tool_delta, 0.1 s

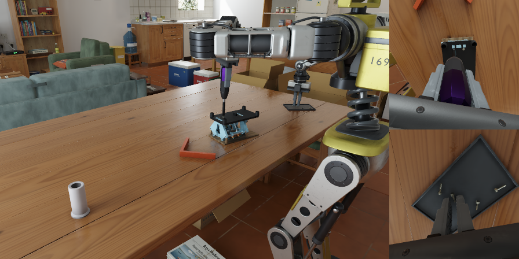R 559 496 1578, 0 100 0, 87 0 -49, 10. L 119 278 1137, -1 100 0, -28 0 96, 32. Base. Camera 520, 0 38 92, 100 -1 0

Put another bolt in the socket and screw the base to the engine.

R499500502500500500501 L500500500500500500490 B500500500
